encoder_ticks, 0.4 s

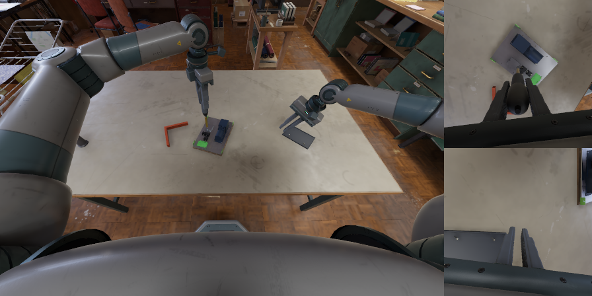R joints 79 60 -95 102 -91 58 -100, 620 -320 76, 18 31 -94, 61 71 35, 14. L joints 88 22 -84 88 -92 96 5, 647 73 209, -1 0 -100, -88 -48 0, 34. Torso joints 692. Base. Head -1 56. Camera 127 -2 645, 55 0 -84, -1 -100 0
2950,2732,968,3205,1008,2703,908,14,3054,2295,1093,3054,1006,3137,2102,34,692,0,0,2048,2042,2691

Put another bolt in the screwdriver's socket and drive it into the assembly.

2997,2708,911,3213,885,2777,829,11,3034,2296,1084,3057,988,3119,2103,24,693,0,0,2048,2041,2691
